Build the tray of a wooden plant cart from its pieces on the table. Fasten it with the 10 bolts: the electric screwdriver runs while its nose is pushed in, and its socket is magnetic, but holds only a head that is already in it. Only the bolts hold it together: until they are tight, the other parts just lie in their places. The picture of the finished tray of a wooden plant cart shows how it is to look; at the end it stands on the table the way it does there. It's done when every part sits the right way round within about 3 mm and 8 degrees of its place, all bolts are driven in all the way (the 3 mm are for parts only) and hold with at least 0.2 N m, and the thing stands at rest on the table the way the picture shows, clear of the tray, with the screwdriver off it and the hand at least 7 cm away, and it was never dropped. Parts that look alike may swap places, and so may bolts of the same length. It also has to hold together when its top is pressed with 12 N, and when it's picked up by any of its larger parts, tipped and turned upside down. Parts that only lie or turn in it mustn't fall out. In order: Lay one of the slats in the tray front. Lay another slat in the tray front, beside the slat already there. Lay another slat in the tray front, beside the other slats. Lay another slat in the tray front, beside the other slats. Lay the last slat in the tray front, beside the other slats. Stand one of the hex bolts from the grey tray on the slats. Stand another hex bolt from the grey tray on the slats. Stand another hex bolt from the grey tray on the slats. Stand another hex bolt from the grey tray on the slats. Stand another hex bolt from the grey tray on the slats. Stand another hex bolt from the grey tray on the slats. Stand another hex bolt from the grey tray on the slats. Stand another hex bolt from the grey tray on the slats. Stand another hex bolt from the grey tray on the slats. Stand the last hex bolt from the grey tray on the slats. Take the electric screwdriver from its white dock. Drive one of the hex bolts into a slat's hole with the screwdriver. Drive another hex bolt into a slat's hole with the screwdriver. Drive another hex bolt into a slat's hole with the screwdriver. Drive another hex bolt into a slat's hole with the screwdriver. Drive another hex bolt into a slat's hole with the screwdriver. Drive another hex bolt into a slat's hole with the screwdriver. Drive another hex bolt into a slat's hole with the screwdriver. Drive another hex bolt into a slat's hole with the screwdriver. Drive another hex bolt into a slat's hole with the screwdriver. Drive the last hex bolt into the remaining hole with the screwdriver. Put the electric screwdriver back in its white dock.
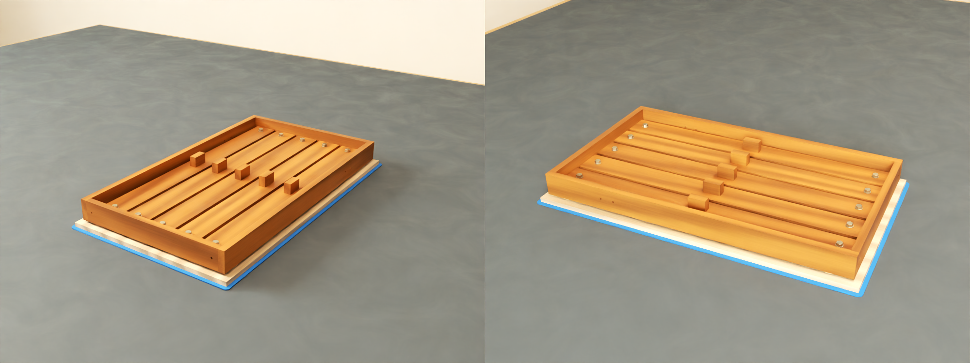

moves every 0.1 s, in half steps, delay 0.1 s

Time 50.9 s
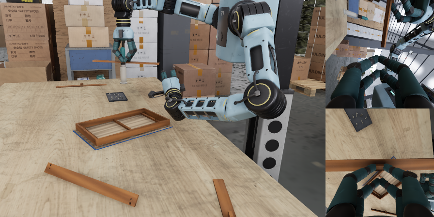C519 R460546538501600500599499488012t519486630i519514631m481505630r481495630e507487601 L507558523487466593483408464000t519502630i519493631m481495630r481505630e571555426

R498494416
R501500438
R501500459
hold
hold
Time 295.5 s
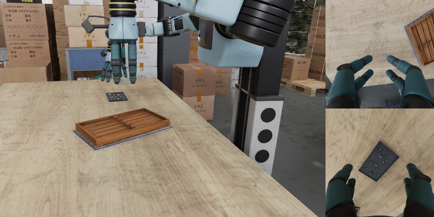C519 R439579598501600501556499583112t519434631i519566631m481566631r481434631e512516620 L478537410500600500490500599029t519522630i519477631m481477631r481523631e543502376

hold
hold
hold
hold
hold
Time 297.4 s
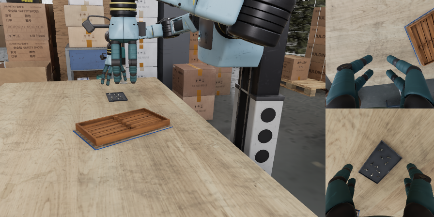C519 R438583597501600501555499583112t519434631i519566631m481566631r481434631e511518619 L478537410500600500490500599029t519522630i519477631m481477631r481523631e543502376

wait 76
R502500499500502500500
R503500497498504501500t500503501i500496500m500496500r500503500
R506502492498512501500t500506500i500495500m500495500r500505500
R507504486497520500500i500495500m500495500
R510506481494528500500t500504500i500496500m500495500r500504500
R510508478494532500500t500505500i500496500m500495500r500504500
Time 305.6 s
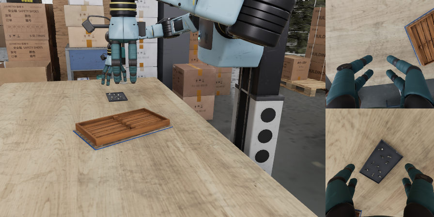C519 R439583596500600500559500581106t519439631i519562631m481561631r481438631e511518619 L478537410500600500490500599029t519522630i519477631m481477631r481523631e543502376

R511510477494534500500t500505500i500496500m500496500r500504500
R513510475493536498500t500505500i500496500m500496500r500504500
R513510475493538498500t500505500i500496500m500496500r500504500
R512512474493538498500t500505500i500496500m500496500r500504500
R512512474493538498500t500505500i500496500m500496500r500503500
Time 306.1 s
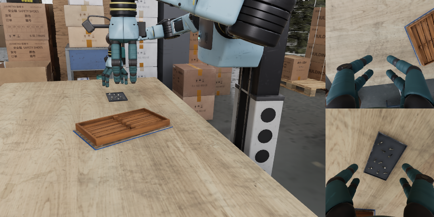C519 R440585592500600496576502565093t519446631i519555631m481555631r481444632e512519619 L478537410500600500490500599029t519522630i519477631m481477631r481523631e543502376

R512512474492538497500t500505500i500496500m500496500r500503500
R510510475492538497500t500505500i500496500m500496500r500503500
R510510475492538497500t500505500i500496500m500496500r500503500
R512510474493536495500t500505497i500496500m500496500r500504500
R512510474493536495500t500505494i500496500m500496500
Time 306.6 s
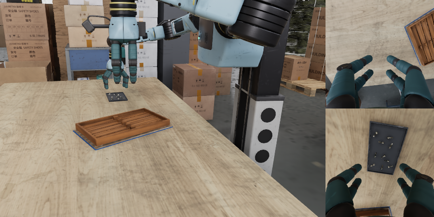C519 R442587586500600491590504543080t519454631i519550631m481549631r481449632e513520619 L478537410500600500490500599029t519522630i519477631m481477631r481523631e543502376

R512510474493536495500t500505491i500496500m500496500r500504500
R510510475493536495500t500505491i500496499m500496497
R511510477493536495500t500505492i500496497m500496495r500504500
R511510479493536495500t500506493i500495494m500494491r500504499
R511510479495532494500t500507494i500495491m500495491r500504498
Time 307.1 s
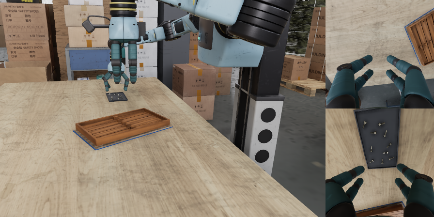C519 R443590581501599486598502519065t519463620i519544630m481543629r481453632e513521619 L478537410500600500490500599029t519522630i519477631m481477631r481523631e543502376

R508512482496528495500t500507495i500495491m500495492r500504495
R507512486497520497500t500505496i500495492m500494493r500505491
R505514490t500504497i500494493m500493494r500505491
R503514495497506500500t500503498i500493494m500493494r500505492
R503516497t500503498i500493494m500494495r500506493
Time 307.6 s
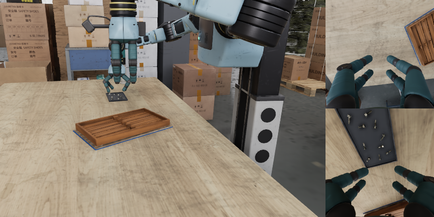C519 R444592578500599483600500502047t519473612i519536619m481534617r481461624e513522619 L478537410500600500490500599029t519522630i519477631m481477631r481523631e543502376

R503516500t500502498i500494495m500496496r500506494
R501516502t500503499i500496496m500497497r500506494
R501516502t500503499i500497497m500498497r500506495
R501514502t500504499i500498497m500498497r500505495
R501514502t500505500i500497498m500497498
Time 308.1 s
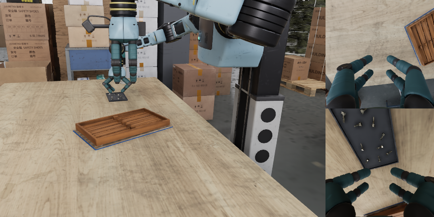C519 R445595578500598482600500501034t519477610i519527612m481527611r481470614e513523619 L478537410500600500490500599029t519522630i519477631m481477631r481523631e543502376

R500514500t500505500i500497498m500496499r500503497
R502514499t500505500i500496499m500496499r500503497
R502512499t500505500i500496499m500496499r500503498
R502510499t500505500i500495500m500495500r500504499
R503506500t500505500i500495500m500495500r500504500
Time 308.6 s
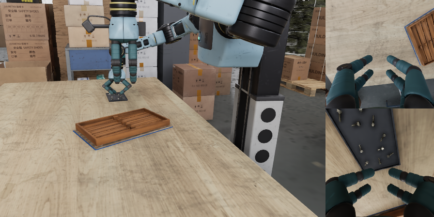C519 R444598578500598482600500501022t519484609i519523609m481522609r481475610e513524618 L478537410500600500490500599029t519522630i519477631m481477631r481523631e543502376

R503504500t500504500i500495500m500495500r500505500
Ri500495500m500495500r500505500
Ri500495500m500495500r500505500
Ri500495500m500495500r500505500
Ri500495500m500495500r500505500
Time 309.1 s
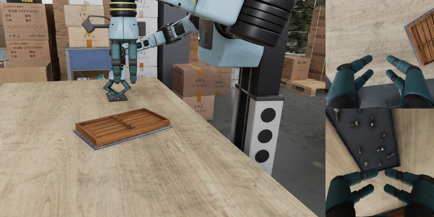C519 R445599578500598482600500501011t519490609i519516609m481516609r481481609e513524618 L478537410500600500490500599029t519522630i519477631m481477631r481523631e543502376

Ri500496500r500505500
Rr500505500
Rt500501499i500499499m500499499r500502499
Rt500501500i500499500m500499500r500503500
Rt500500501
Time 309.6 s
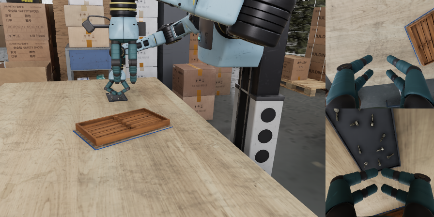C519 R445599578500598482600500501004t519491609i519510609m481510609r481489609e513524618 L478537410500600500490500599029t519522630i519477631m481477631r481523631e543502376

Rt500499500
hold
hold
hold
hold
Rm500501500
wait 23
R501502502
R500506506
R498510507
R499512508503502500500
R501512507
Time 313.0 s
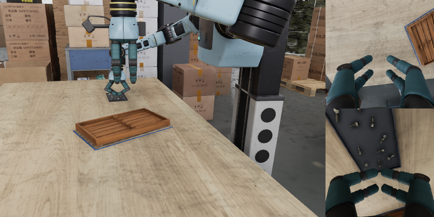C519 R444600578500598482600500501004t519490609i519510609m481510609r481490609e512525618 L478537410500600500490500599029t519522630i519477631m481477631r481523631e543502376

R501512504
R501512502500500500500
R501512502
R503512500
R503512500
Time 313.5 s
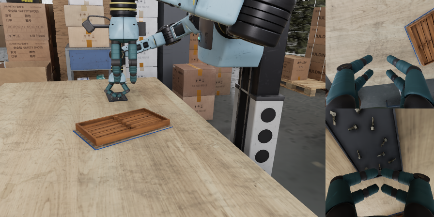C519 R444603579500599483600500500004t519490609i519510609m481510609r481490609e512526617 L478537410500600500490500599029t519522630i519477631m481477631r481523631e543502376

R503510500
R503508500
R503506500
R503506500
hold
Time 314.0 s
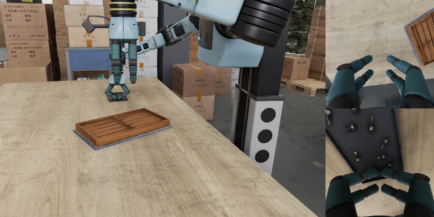C519 R444605579500599483600500500004t519490609i519510609m481510609r481490609e512526617 L478537410500600500490500599029t519522630i519477631m481477631r481523631e543502376

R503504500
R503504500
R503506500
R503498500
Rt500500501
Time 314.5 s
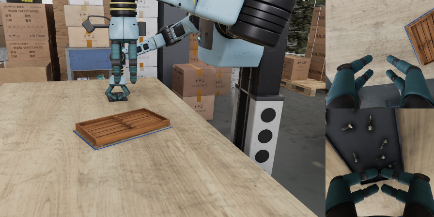C519 R445606579500599483600500500004t519490608i519509608m481510609r481490609e512527617 L478537410500600500490500599029t519522630i519477631m481477631r481523631e543502376

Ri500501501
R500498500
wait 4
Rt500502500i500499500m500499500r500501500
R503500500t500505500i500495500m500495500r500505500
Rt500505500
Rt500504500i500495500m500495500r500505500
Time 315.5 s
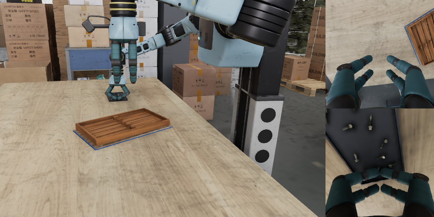C519 R444606579500599483600500500000t519493609i519508609m481508609r481492609e512527617 L478537410500600500490500599029t519522630i519477631m481477631r481523631e543502376

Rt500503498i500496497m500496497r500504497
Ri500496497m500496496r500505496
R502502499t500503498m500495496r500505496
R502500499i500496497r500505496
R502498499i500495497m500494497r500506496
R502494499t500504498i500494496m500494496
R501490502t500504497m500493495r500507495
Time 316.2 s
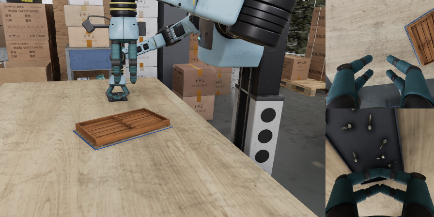C519 R445606579500599483600500500000t519495609i519505609m481506609r481494609e512527617 L478537410500600500490500599029t519522630i519477631m481477631r481523631e543502376

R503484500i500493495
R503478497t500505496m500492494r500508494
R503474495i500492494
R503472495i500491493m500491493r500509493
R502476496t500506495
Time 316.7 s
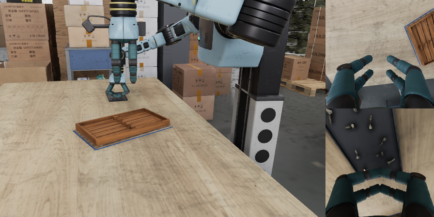C519 R445603579500599483600500500000t519496609i519505609m481506609r481495609e512526617 L478537410500600500490500599029t519522630i519477631m481477631r481523631e543502376

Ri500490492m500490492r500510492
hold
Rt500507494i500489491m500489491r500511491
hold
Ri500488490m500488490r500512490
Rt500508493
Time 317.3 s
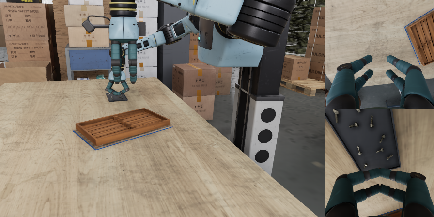C519 R445600578500599483600500500000t519496609i519505609m481505608r481495609e513525618 L478537410500600500490500599029t519522630i519477631m481477631r481523631e543502376

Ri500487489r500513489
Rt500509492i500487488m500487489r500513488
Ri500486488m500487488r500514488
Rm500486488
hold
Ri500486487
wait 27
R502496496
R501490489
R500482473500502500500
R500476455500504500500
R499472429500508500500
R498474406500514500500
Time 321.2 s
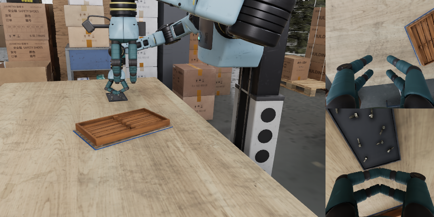C519 R444597574500599483600500499000t519496609i519505609m481505608r481495609e512525617 L478537410500600500490500599029t519522630i519477631m481477631r481523631e543502376

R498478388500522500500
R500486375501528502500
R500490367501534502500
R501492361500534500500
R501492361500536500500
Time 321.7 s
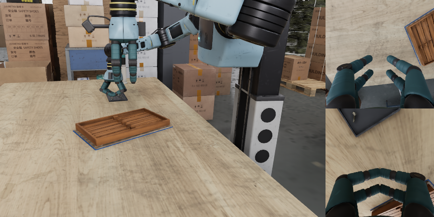C519 R443594551497599484598500483000t519496609i519505609m481505608r481495609e505529610 L478537410500600500490500599029t519522630i519477631m481477631r481523631e543502376

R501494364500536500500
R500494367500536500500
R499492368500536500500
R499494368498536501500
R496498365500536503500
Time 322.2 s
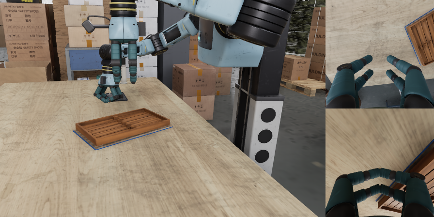C519 R442593525494599486591499459000t519496609i519505609m481505608r481495609e495536595 L478537410500600500490500599029t519522630i519477631m481477631r481523631e543502376

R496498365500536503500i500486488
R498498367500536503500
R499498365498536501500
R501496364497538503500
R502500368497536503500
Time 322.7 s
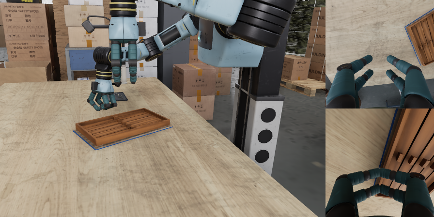C519 R440593499491599488579500438000t519496609i519505609m481505608r481495609e487539573 L478537410500600500490500599029t519522630i519477631m481477631r481523631e543502376

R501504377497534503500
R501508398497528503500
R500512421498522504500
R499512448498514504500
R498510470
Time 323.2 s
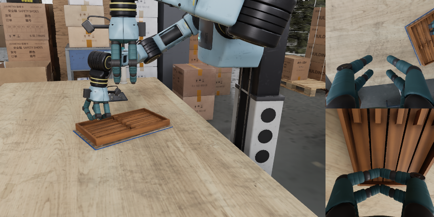C519 R440595477487599489565500424000t519496609i519505609m481505608r481495609e486538551 L478537410500600500490500599029t519522630i519477631m481477631r481523631e543502376

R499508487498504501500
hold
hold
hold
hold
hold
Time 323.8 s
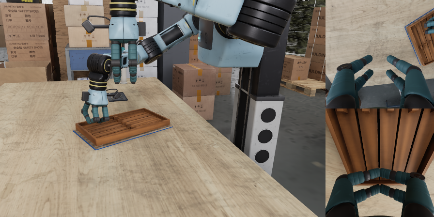C519 R439596474486598489563500422000t519496609i519505609m481505608r481495609e487538546 L478537410500600500490500599029t519522630i519477631m481477631r481523631e543502376

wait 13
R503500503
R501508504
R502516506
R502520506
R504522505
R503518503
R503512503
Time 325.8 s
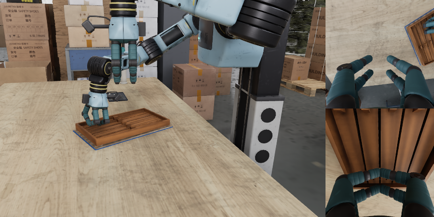C519 R439599475486598489563500422000t519496609i519505609m481505608r481495609e487539547 L478537410500600500490500599029t519522630i519477631m481477631r481523631e543502376

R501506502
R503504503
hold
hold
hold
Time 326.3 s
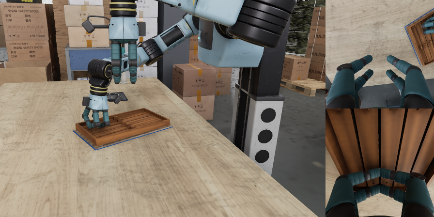C519 R439601475486598489563500422000t519496609i519505609m481505608r481495609e488539546 L478537410500600500490500599029t519522630i519477631m481477631r481523631e543502376

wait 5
Rt500505496i500492494m500492494r500508494
Rt500501500i500499500m500499500r500501500
Rt500498500i500502500m500502500r500498500
Rt500496500i500504500m500504500r500496500
Rt500491500i500508500m500506499r500494499
Rt500494500
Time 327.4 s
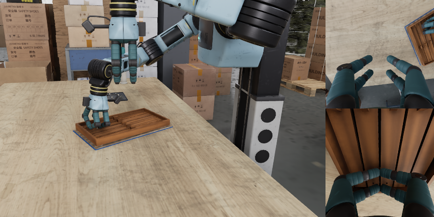C519 R439601475486598489563500422000t519493609i519507609m481508609r481492609e488539546 L478537410500600500490500599029t519522630i519477631m481477631r481523631e543502376

Ri500504500m500503500
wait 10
R501496502
R501492502
R500484500
R500474500
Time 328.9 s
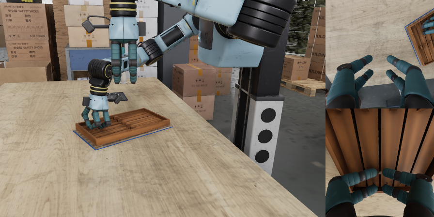C519 R439601475486598489563500422009t519488609i519512609m481512609r481488609e488539546 L478537410500600500490500599029t519522630i519477631m481477631r481523631e543502376

R497466497
R495462497
R495468497
hold
hold
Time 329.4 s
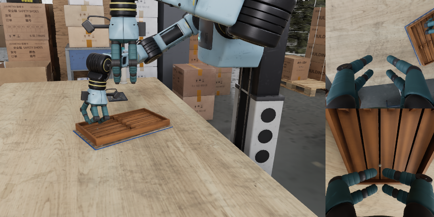C519 R438595474486598489563500422009t519488609i519512609m481512609r481488609e486537546 L478537410500600500490500599029t519522630i519477631m481477631r481523631e543502376

hold
hold
R501498502
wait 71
R501498513
R501496526t500502500i500498500m500498500r500502500
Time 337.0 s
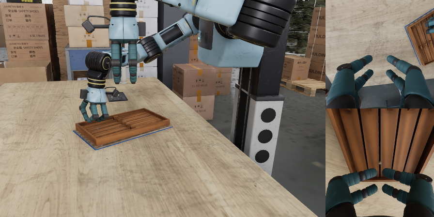C519 R438594474486598489563500422009t519488609i519512609m481512609r481488609e486537546 L478537410500600500490500599029t519522630i519477631m481477631r481523631e543502376

R498494552t500502499i500497498m500497498r500503498
R496492581t500505497i500492495m500492495r500508495
R496492607t500508495i500488492m500489492r500512492
R495492624t500500501i500501502m500501502r500499502
R495496637500502500500
